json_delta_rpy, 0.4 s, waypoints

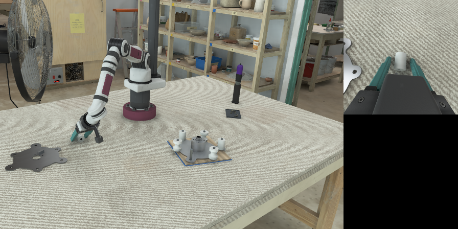R 111 -383 777, -70 -1 -72, 0 100 0, 50. Camera 1332 -920 1419, -70 60 -37, 63 77 6

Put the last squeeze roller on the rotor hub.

{"arm": {"position": {"x": 0.0, "y": 0.0, "z": 0.2}, "grip": 0.25}}
